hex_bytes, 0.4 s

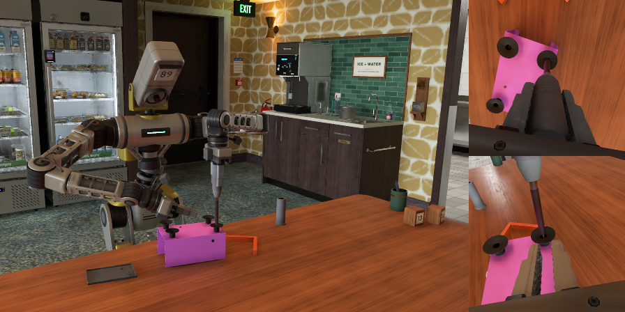R -130 474 1381, 89 38 25, 30 -10 -95, 14. L -51 371 1411, -1 100 0, 46 0 -89, 32. Base. Camera 1411, 0 20 98, 100 -2 0

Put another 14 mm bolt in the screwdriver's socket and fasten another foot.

800800800800800800E018027FF81D800800800CC7800800800
